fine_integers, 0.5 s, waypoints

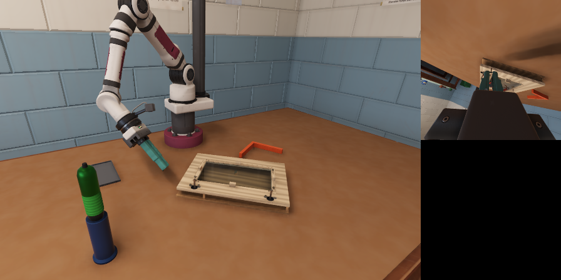R 288 -200 77, 54 42 -73, -76 63 -20, 6. Camera 873 -397 426, -78 48 -40, 52 86 2
28838,-19985,7678,-11000,21268,1773,613

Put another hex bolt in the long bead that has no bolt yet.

36041,-7494,8191,-4690,19350,4255,0
